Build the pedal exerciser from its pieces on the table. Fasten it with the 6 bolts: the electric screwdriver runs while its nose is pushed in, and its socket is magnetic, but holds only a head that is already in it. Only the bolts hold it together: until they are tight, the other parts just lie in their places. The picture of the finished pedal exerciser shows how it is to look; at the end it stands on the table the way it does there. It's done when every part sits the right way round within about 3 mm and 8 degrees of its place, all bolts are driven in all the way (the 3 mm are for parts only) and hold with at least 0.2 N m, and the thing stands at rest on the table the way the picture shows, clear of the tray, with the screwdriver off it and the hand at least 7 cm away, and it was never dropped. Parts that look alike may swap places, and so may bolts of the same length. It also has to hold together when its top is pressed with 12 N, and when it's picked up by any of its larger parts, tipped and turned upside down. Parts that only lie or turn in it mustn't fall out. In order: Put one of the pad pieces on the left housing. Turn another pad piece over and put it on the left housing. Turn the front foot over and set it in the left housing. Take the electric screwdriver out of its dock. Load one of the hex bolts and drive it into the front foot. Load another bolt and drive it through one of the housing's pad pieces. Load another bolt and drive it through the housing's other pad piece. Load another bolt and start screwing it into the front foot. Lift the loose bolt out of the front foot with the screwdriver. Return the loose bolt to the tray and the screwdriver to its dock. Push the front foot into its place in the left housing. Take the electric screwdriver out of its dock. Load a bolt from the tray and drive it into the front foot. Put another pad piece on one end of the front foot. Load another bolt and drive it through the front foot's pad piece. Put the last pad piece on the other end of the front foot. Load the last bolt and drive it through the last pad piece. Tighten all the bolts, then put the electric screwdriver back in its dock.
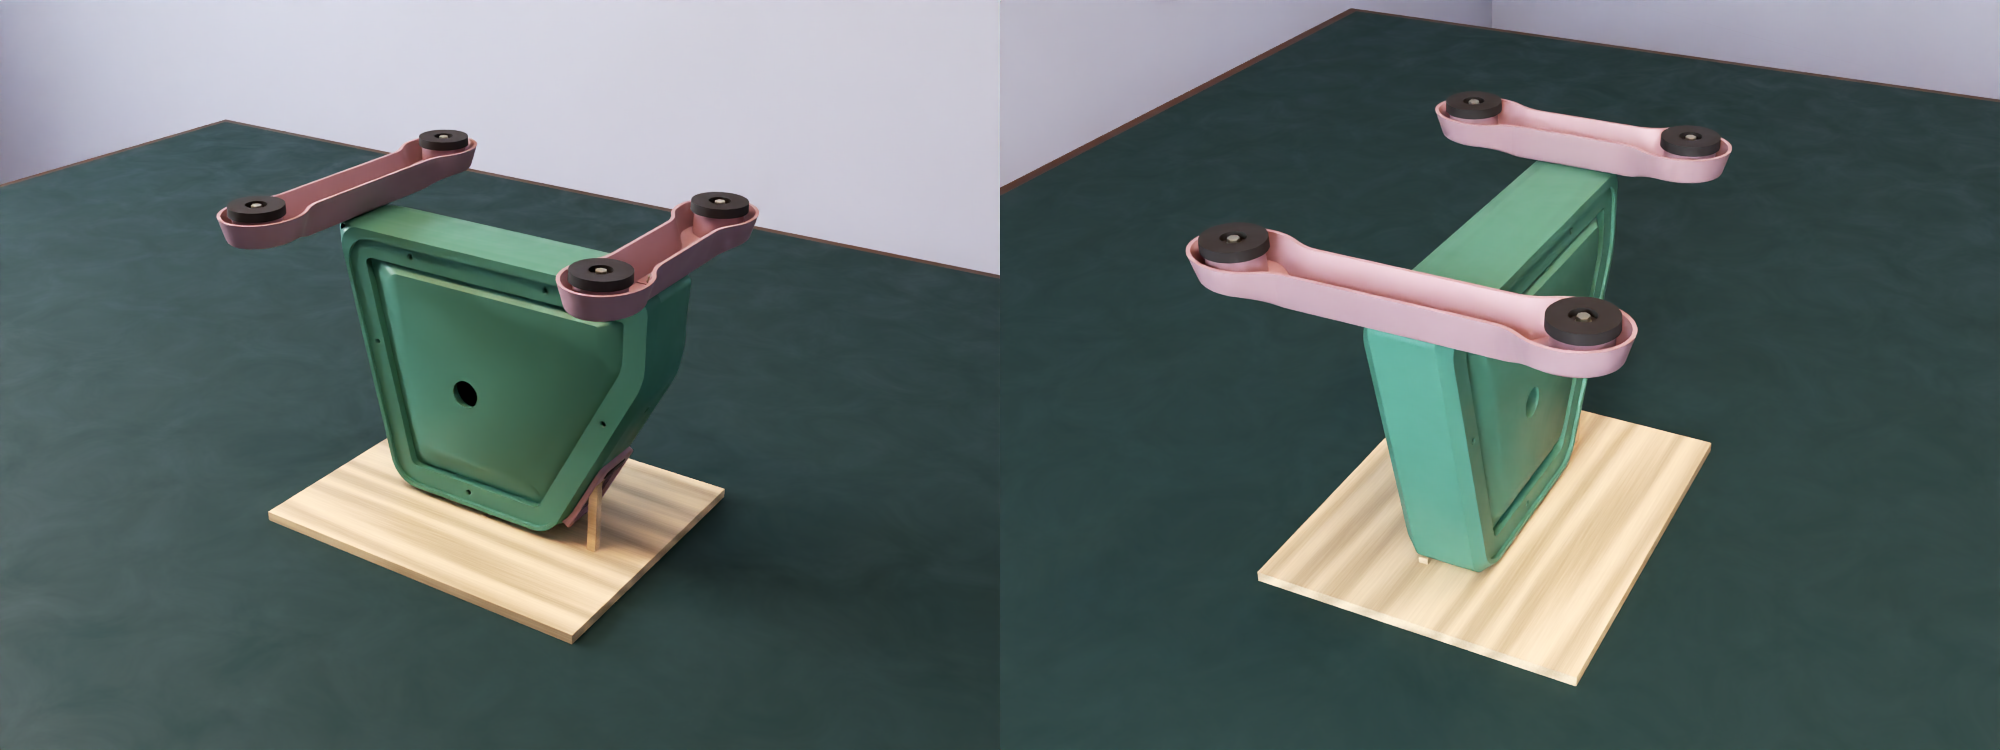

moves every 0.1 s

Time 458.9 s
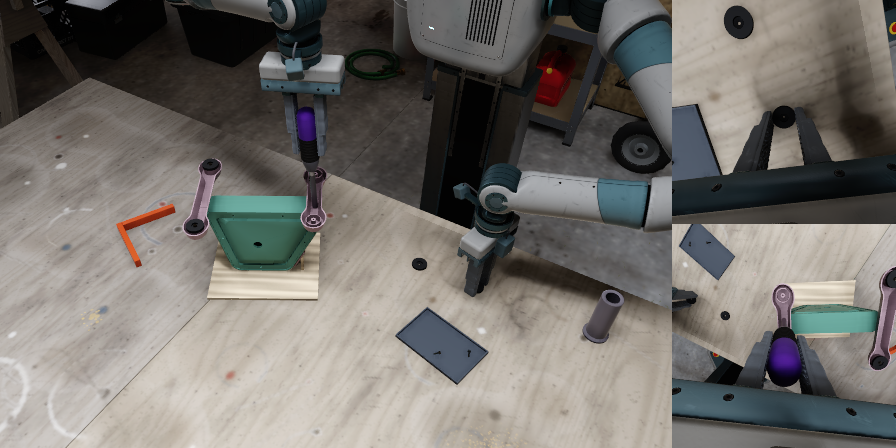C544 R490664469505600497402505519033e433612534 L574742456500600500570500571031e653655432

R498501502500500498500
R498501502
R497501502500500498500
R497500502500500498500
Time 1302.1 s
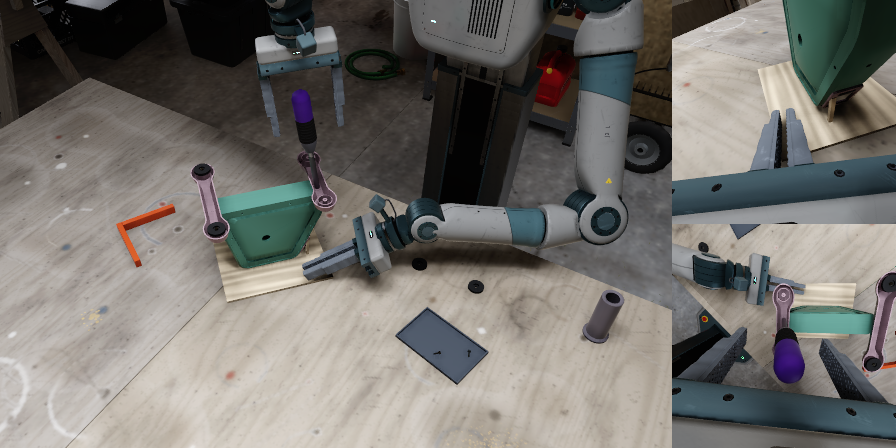C544 R490660481509600500402509484104e428604544 L486738462412546489488501599008e630707475

hold
hold
hold
hold
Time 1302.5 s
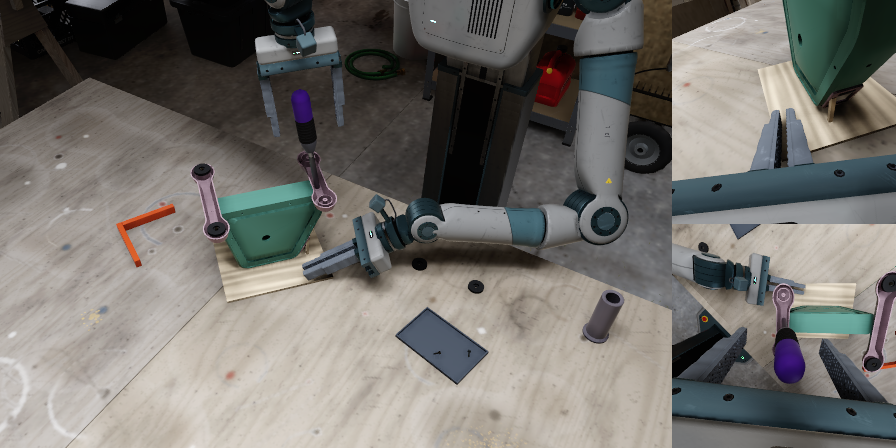C544 R490660481509600500402509484104e428604544 L486738462412546489488501599008e630707475

hold
hold
hold
hold
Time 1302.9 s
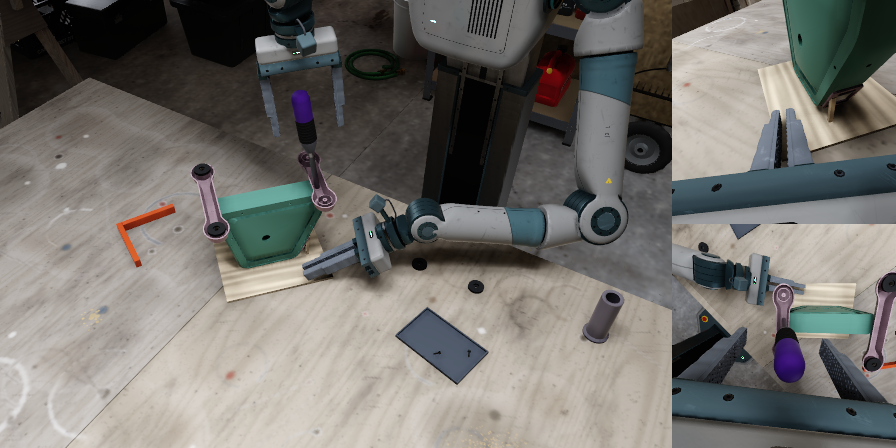C544 R490660481509600500402509484104e428604544 L486738462412546489488501599008e630707475

hold
hold
hold
hold
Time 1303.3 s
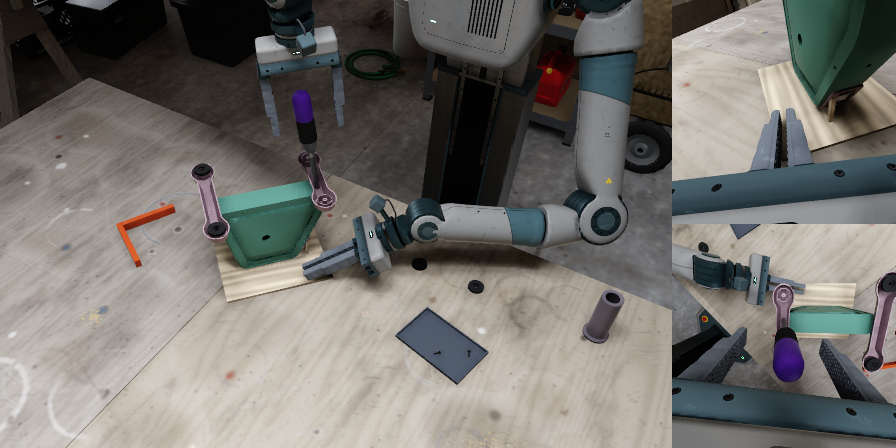C544 R490660481509600500402509484104e428604544 L486738462412546489488501599008e630707475

hold
hold
hold
hold
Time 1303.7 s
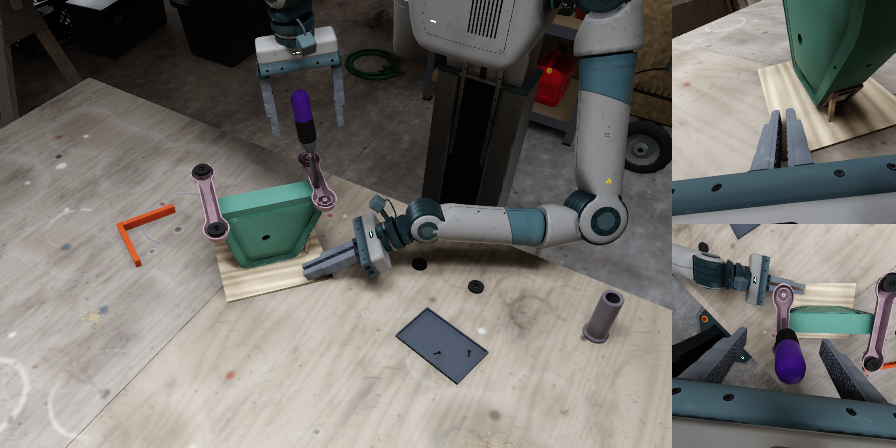C544 R490660481509600500402509484104e428604544 L486738462412546489488501599008e630707475

hold
hold
hold
hold
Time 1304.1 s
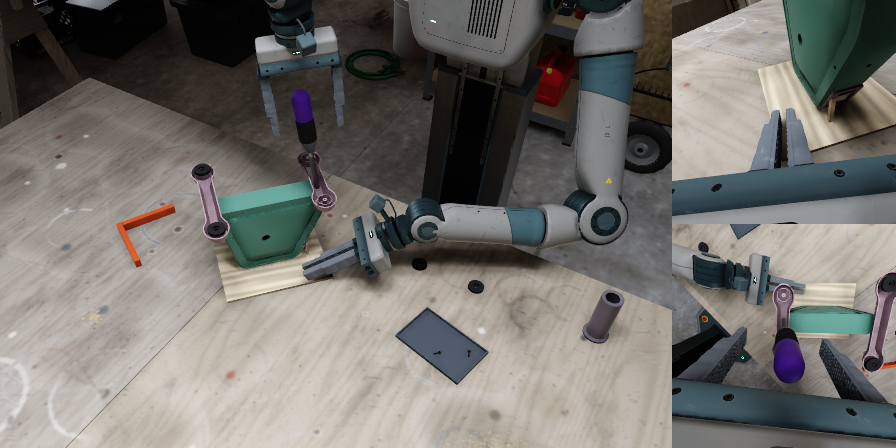C544 R490660481509600500402509484104e428604544 L486738462412546489488501599008e630707475

hold
hold
hold
hold
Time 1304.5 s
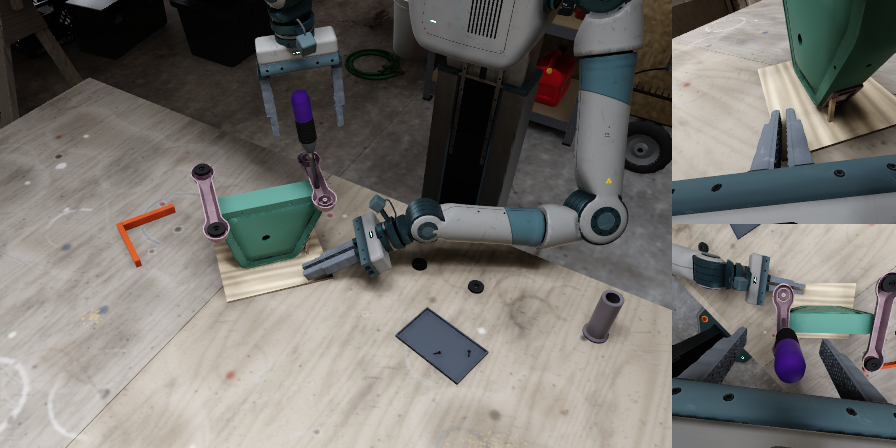C544 R490660481509600500402509484104e428604544 L486738462412546489488501599008e630707475

hold
hold
hold
hold
